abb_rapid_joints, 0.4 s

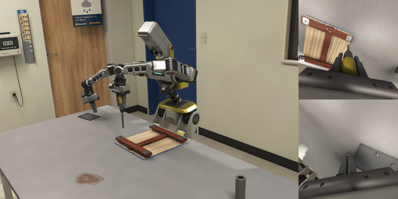R joints 60 81 -71 96 -76 75 -27, 388 -389 823, 0 34 -94, 61 -75 -27, 2. L joints 114 16 -108 73 -66 86 52, 513 70 991, 1 -1 -100, 0 -100 1, 34. Torso joints 343. Base. Camera 1623 1410 1529, -68 -68 -29, -70 72 -5
T_ROB_R: MoveAbsJ [60.1,81.2,-71.0,96.5,-75.9,75.5,-26.6], vmax, fine, tool0;
T_ROB_R: g_MoveTo 1.6;
T_ROB_L: MoveAbsJ [113.5,16.4,-108.0,73.1,-65.9,86.2,52.3], vmax, fine, tool0;
T_ROB_L: g_MoveTo 34.1;
Set_torso [343.4];
Set_base [0.0,0.0,0.0];

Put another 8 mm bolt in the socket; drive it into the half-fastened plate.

T_ROB_R: MoveAbsJ [62.8,75.5,-74.6,99.8,-64.7,68.4,-36.5], vmax, fine, tool0;
T_ROB_R: g_MoveTo 0.0;
T_ROB_L: MoveAbsJ [120.5,13.1,-105.1,79.8,-60.2,88.3,62.2], vmax, fine, tool0;
T_ROB_L: g_MoveTo 0.0;
Set_torso [340.8];
